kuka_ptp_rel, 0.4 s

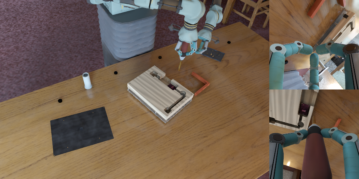R joints 112 -7 -115 52 -86 100 108, 575 62 283, 0 1 -100, -5 100 1, 26, tips 0 -22 144, 21 12 146, -15 8 144. L joints 101 69 -127 112 -71 30 5, 472 260 122, 31 -62 -73, 93 5 36, 9, tips 0 13 133, 10 -6 133, -11 -6 133. Torso joints 348. Base. Camera 1208 -555 1002, -56 30 -77, 45 89 1

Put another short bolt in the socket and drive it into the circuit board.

R: PTP_REL {A1 -1.12, A2 -0.53, A3 -1.67, A4 -2.51, A5 0.92, A6 -0.45, A7 -0.41}
R: GRIP(10.9)
L: PTP_REL {A1 -0.20, A2 0.93, A3 2.19, A4 -1.23, A5 -6.47, A6 8.05, A7 16.27}
L: GRIP(8.8)
SET_torso({t1 -1.4})
